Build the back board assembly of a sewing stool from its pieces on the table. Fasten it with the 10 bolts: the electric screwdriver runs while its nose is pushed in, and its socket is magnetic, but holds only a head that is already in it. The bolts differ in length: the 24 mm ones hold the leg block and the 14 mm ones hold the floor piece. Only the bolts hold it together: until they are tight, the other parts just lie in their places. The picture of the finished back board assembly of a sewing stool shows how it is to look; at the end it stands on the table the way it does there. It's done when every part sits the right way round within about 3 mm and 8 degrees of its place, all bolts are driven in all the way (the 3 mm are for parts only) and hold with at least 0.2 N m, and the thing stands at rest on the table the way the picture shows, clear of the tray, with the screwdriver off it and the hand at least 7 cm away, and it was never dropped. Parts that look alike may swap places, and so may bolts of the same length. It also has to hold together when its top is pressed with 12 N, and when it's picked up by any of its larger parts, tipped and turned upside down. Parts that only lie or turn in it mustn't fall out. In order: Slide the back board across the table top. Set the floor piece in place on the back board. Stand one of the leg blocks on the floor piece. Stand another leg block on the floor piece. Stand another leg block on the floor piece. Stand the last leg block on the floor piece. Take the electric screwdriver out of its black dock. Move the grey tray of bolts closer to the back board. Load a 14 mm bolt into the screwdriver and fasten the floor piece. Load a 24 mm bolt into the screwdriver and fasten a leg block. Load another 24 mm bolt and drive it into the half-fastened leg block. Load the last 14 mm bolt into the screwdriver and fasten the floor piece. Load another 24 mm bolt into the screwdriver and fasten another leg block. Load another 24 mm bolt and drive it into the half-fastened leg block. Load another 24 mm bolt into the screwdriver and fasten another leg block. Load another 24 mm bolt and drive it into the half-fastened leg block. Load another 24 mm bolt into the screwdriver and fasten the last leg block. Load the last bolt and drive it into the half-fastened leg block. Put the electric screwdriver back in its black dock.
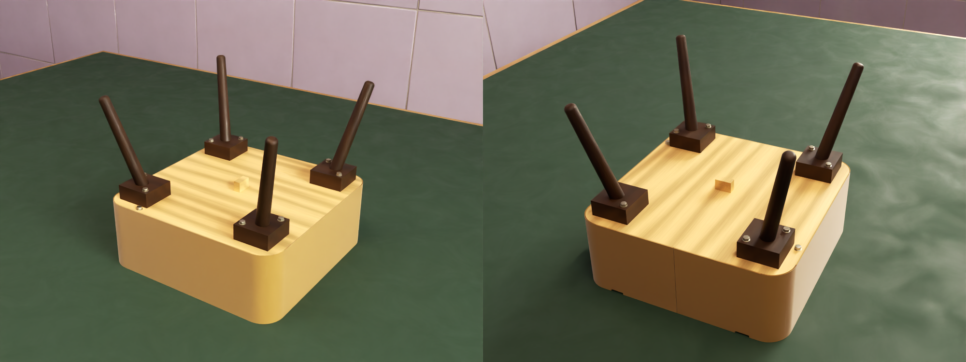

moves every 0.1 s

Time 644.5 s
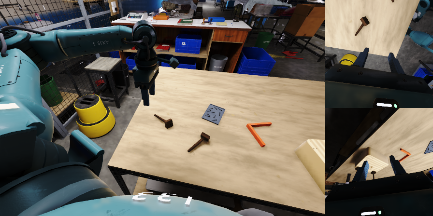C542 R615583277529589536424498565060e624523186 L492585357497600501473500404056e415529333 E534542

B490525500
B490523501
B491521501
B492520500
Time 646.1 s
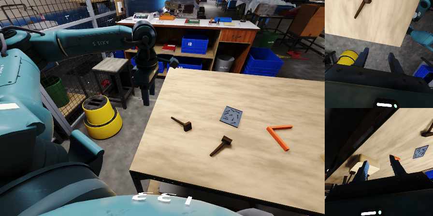C542 R615583277529589536424498565060e624523186 L492585357496600501473500404056e415529333 E534542

hold
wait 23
R498502503
R495505508
R490510516
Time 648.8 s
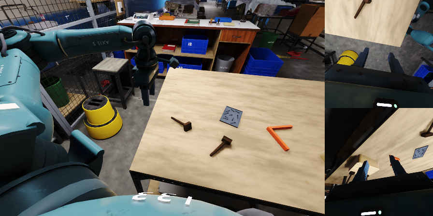C542 R614584278529589536424498565060e624522188 L492585357496600501473500404056e415529333 E534542

R486515524
R482520530
R478523533
R476524536e495498556
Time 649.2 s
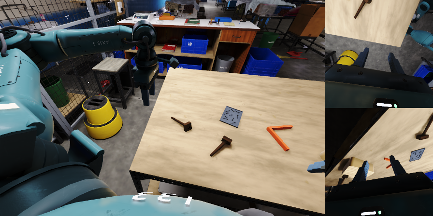C542 R606592290529589535424499565060e625520207 L492585357496600501473500404056e415529333 E534542

R475524537
R475524537
R475524538
R475524539
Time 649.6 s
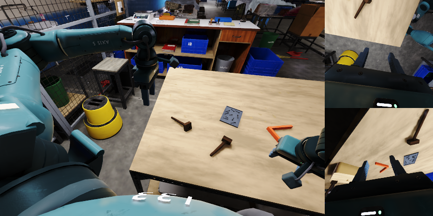C542 R595603307529589535424499565060e620522231 L492585357496600501473500404056e415529333 E534542

R476524539
R476523539
R476522538e475515540
R477522538
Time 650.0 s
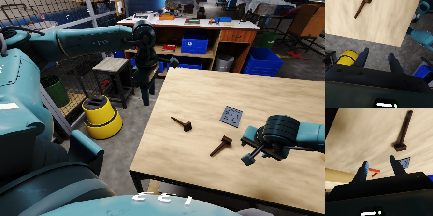C542 R584613324529589535424499565060e610530251 L492585357496600501473500404056e415529333 E534542

R477523538
R479522534
R482519529
R487513521
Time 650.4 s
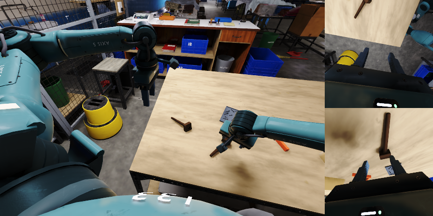C542 R575623339529589535424499565060e598539264 L492586357496600501473500404056e415529333 E534542

R493507513
R498503507
R500501502500499500500
hold
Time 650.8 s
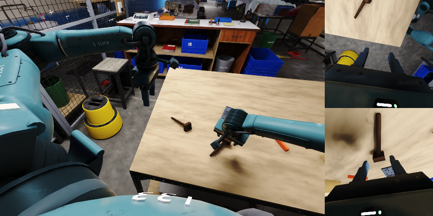C542 R573626342529589536424498565060e594542266 L492586357496600501473500404056e415529333 E534542

hold
R501500500
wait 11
R500501500
R501503501
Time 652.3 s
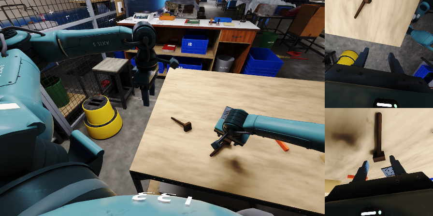C542 R573626342528589536424498565060e594542266 L492586357496600501473500404056e415529333 E534542

R503507503
R504512505
R505516506501500499500
R505518507
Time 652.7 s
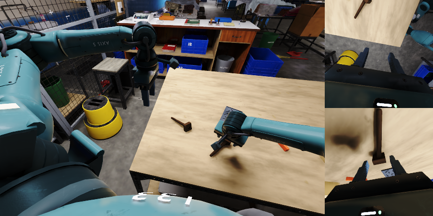C542 R575630344529589536424499565060e593545267 L492586357496600501473500404056e415529333 E534542

R506517507
R505514505
R503510504
R502506502
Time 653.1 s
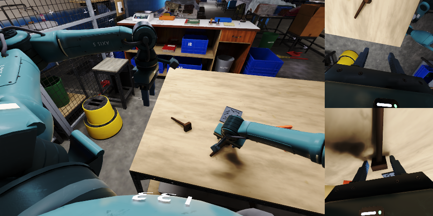C542 R577637347529588536424499565060e591550268 L492586357496600501473500404056e415529333 E534542

R501503501
hold
hold
R500500500500500500460
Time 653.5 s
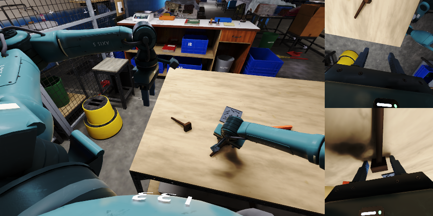C542 R577638347529588536424499565060e590551268 L492586357496600501473500404056e415529333 E534542

R500500500500500500460
R500500500500500500460
R500500500500500500460
R500500500500500500460
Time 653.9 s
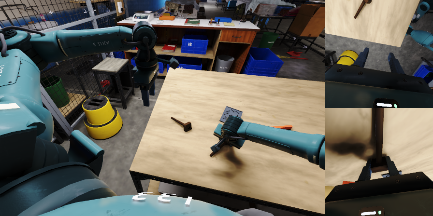C542 R577638347529588536424499565040e590551268 L492586357496600501473500404056e415529333 E534542

R500500500500500500490
R500500500500500500490
R500500500500500500490
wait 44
R500497500
R500494500
R501488500
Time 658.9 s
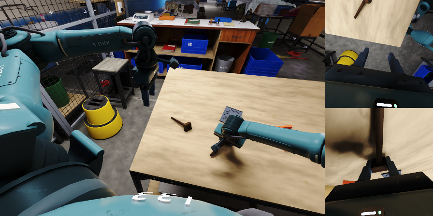C542 R577636347529588536424499565040e591550268 L492586357496600501473500404056e415529333 E534542

R501481500500501500500
R505476497502506501500
R512475493503513501500
R521478489506520500500
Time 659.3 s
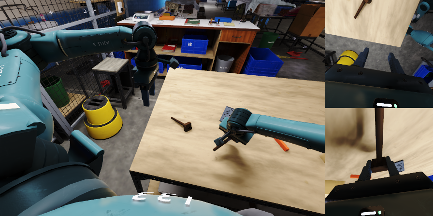C542 R581625345533587536433495574040e595544266 L492586357496600501473500404056e415529333 E534542

R527481486509527500500
R533483484511531500500
R535484482512533500500
R535484481514533500500
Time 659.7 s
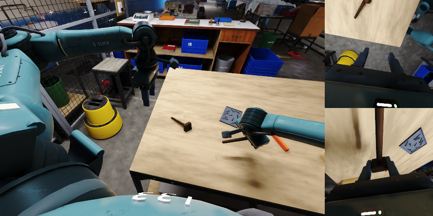C542 R596618336549582531474480595040e601540261 L492586357496600501473500404056e415529333 E534542

R534483481516533499500
R534485481517533499500
R533487481518532499500
R534490481519530498500
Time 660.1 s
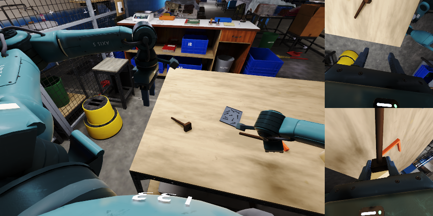C542 R612611326564573524519455587040e608538254 L492586357496600501473500404056e415529333 E534542

R534493481520529497500
R534496481521529497500e510504488
R534498481523528496500
R534498481524527495500
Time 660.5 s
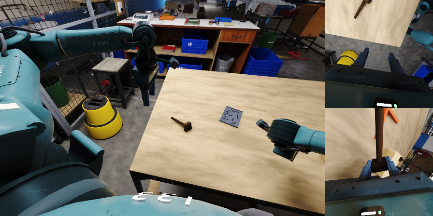C542 R626609316576563516547429553040e613540248 L492586357496600501473500404056e415529333 E534542

R533498480525527495500
R532497480526525495500
R533498481526524495500
R534498481527523494500
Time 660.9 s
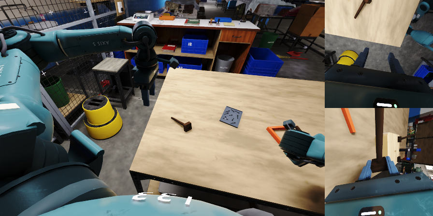C542 R640609306585552508552415502040e617545241 L492586357496600501473500404056e415529333 E534542

R533497481528522493500
R532498482529520492500e506509487
R532500482529519492500e504504492
R533502482530518491500e503504493
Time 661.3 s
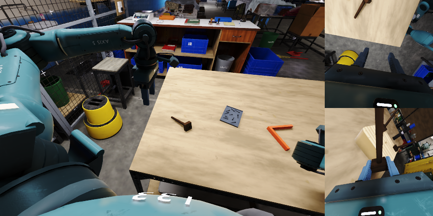C542 R654608298592539501535420451040e619548236 L492585357496600501473500404056e415529333 E534542

R533504481531517491500e502505494
R533507480531516491500e501508495
R533506481532514490500e500507497
R532506481532513489500
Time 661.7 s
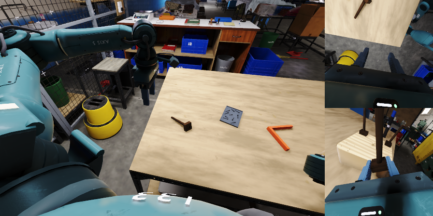C542 R668612290596526495509450414040e620551234 L492585357496600501473500404056e415529333 E534542

R531505481532512488500e498511498
R529506481530510489500e497507503
R526505484527507490500
R519505488521505492500
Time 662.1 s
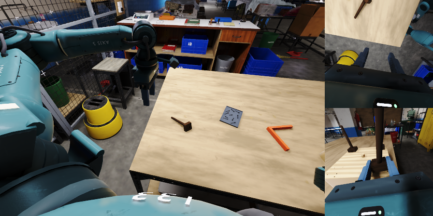C542 R680616283599513490491490401040e619556234 L492585357496600501473500404056e415529333 E534542

R512503493514503495500
R506502497507502497500
R502501499503501499500
hold
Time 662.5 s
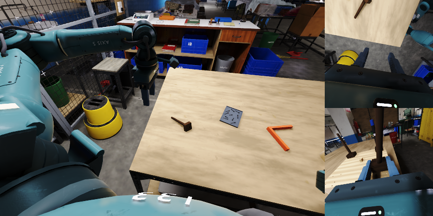C542 R683617282599511489489501401040e618558235 L492585357496600501473500404056e415529333 E534542

hold
hold
E494500
E473500
E442500
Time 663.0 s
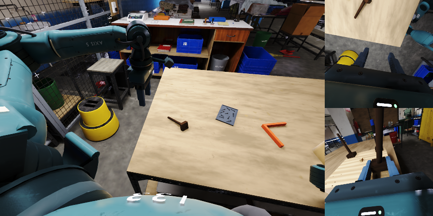C542 R679617293599511495495501400040e617558242 L484585356496600501479500402056e409529328 E531542

E409500
E382500
E368500
E366500
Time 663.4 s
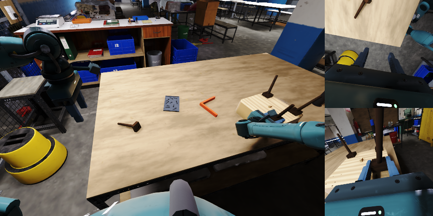C542 R627616372590511543543501410040e598558297 L426585333497600499528500404056e374529273 E502542

E380500
E407500
E443500
hold
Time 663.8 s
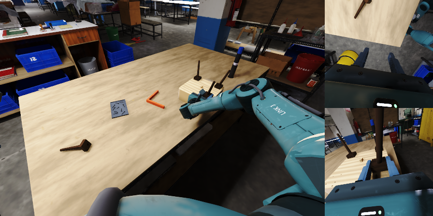C542 R565616410567511574574501433040e565558329 L393585298497600498562500422056e367529222 E480542

hold
hold
hold
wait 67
R500503500
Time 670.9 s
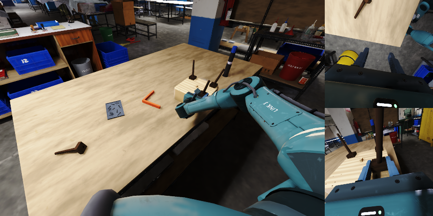C542 R561617411565511575575501434040e563558331 L392585296497600497564500423056e367529219 E479542

R500506499
R499506499
R499505500
R500504500
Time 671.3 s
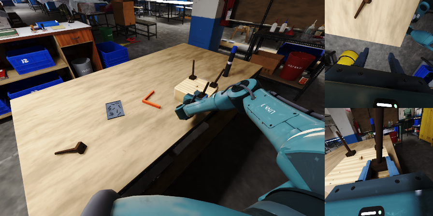C542 R561619411565511575575501434040e562560330 L392585296497600497564500423056e367529219 E479542

R500503500
hold
hold
R500501500
R500501499
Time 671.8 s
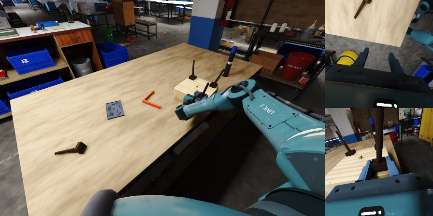C542 R561620411565511575575501434040e562560330 L392585296497600497564500423056e367529219 E479542

hold
R501501500
hold
R501501500
R501501501
hold
R500502501
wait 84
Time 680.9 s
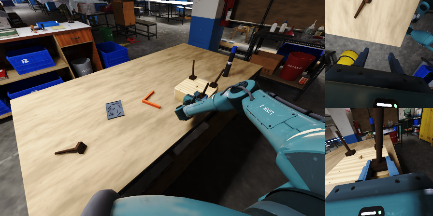C542 R561620411565511575575501434040e562560331 L392585296497600498564500423056e367529219 E479542

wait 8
R500503500500500500517 L500501501500499500504
R500502500 L501503504500495499500
L502507508499489498500
L502513512499482497500
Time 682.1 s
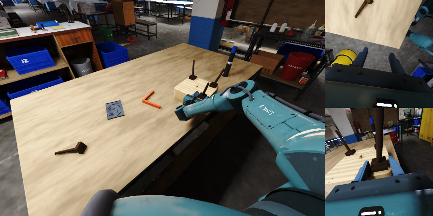C542 R561620411565510575576501434056e562561330 L392587297499600497570498429060e367529221 E479542

R499499498 L502517517499475495500
R497499495 L503521520498470494500
R493498492 L504523522497467494500
R489497487 L504523522497466495500
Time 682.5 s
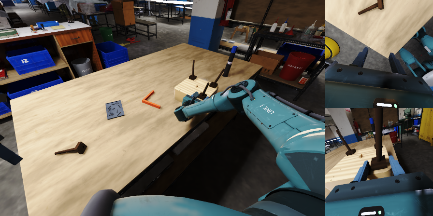C542 R559620409565511575575501434057e562560330 L391596304509599495593490465060e368531228 E479542

R486495482498500502500e501490502 L504523522496466495500e504503520
R486491477495500505500 L504524522495466494500
R488488473491501509500 L504524522494466494500
R490484468486501514500 L504523522493466494500
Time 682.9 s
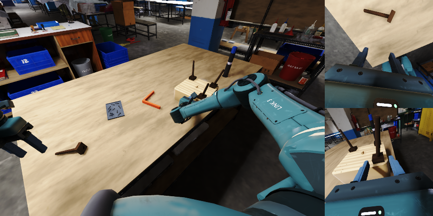C542 R553617398564521574575502434057e566554331 L392608310521598494597481517060e370535238 E479542

R492480465482501518500 L504522522493467495500
R493477463479502521500 L504522522492467495500
R493476461478502522500 L503523523491467495500
R492474460477502522500 L502523524490467494500e512510525
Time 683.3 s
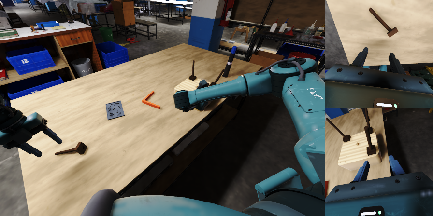C542 R549607381553559561573504432057e584542327 L394618317532595495574479564060e374540248 E479542

R491473459477502522500 L503523523489467494500
R489472458477503523500 L504523523489467495500
R489473457476503522500 L504523522488469495500
R489471457476503522500 L503519520489473496500
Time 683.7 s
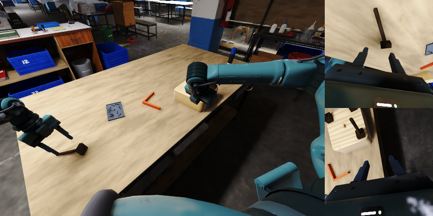C542 R543597362529590533569504428057e597536319 L399630324542591497532489594060e381548259 E479542

R490473458477503521500 L503516516491478497500
R490475462478503519500 L502511511494485498500
R491479470482502515500 L501506506497492499500
R493485480488502510500 L500502503499497499500
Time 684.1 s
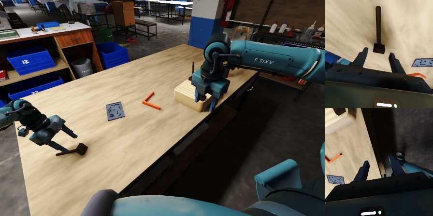C542 R539585346504600504566500425057e605534312 L401634328546589498508498600060e386552265 E479542

R496491488493502506500
R498496495496501503500 L500500500500500500500
hold
hold
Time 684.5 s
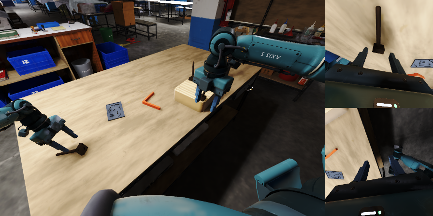C542 R537582342498600497565499424057e606534311 L401634328547588498507498600060e386553265 E479542

hold
E502500
E518500
E545500
E569500
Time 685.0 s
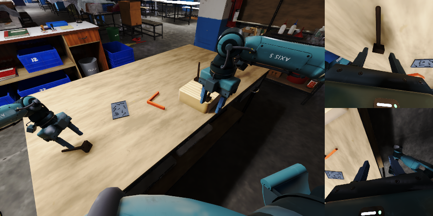C542 R545582340498600497560499420057e611534304 L408634335546589495514498599060e389553273 E483542

E578500
E563500
hold
hold
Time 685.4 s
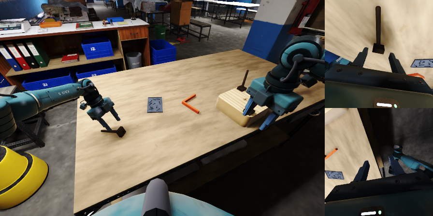C542 R573582323497600498535499406057e627534270 L441634356543589482541498591060e405553302 E499542

hold
hold
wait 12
L500501499
L501503499
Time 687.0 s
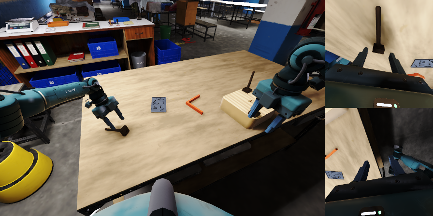C542 R575582321497600498533499406057e627534268 L443635357543588481543498590060e406553304 E500542

L503506499
L505512498
L507517497
L509519496
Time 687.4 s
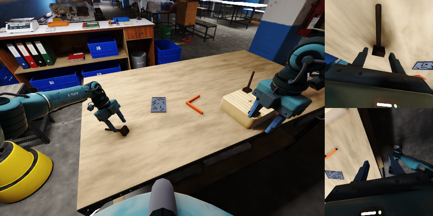C542 R575582321497600498533499406057e628534268 L445639356543588481543499590060e408555304 E500542

L509518496
L507515497
L505512497
L503508498
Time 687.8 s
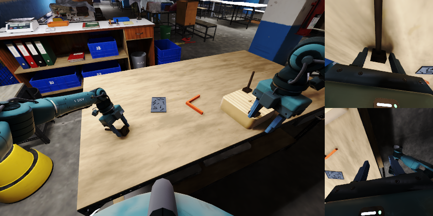C542 R575582321497600498533499406057e627534268 L448646355543588481543498590060e410559304 E500542

L502504499
hold
hold
L499500500500500500460
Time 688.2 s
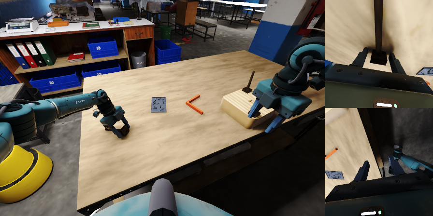C542 R575582321497600498533499406057e627534268 L449647354543589481543498590060e410559304 E500542

L499500500500500500460
L500500500500500500460
L500500500500500500460
L500500500500500500460
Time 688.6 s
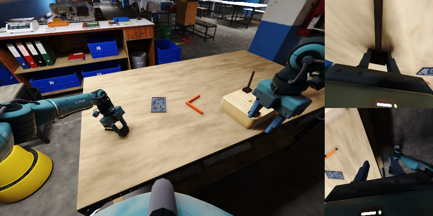C542 R575582321497600498533499406057e627534268 L449647354543589481543498590040e410559304 E500542

hold
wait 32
L500497500
L501493500
L501486500500501500500
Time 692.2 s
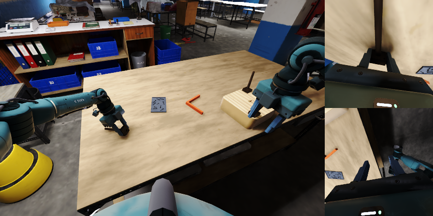C542 R575582321497600498533499406057e628534268 L449645354543589481543498590039e410559304 E500542

L501480500501501499500
L506478501504504497500
L511480503507508494500
L519484505513514490500
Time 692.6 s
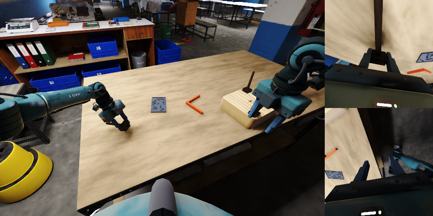C542 R575582321497600498533499406057e627534268 L452637356547587485551488585039e406554303 E500542

L525489507518518487500
L529492507521520486500
L529493508524520486500
L530493508526519486500
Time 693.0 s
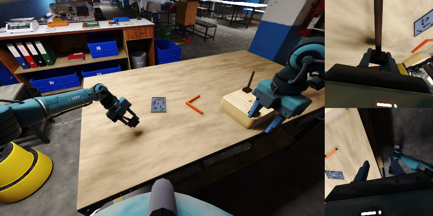C542 R575582321497600498533499406057e627534268 L466635363561579497567451556039e403557301 E500542

L530494507526519487500
L530493507528518489500
L530492508529517490500
L529492508530515491500
